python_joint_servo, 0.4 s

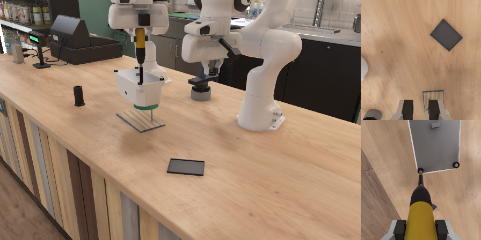R joints 29 11 22 100 -4 69 -20, 459 110 364, 0 0 -100, -96 29 0, 32. L joints -10 -36 6 157 4 59 -110, 400 383 299, 0 0 -100, 97 -22 0, 17. Camera 1115 960 547, -65 -64 -42, -71 70 2
right.servo_j([0.511, 0.198, 0.388, 1.747, -0.077, 1.208, -0.351])
right.gripper.move(0.032)
left.servo_j([-0.167, -0.621, 0.097, 2.744, 0.069, 1.022, -1.922])
left.gripper.move(0.017)

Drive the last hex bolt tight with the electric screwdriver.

right.servo_j([0.507, 0.188, 0.387, 1.758, -0.074, 1.204, -0.355])
right.gripper.move(0.000)
left.servo_j([-0.167, -0.621, 0.098, 2.744, 0.069, 1.022, -1.922])
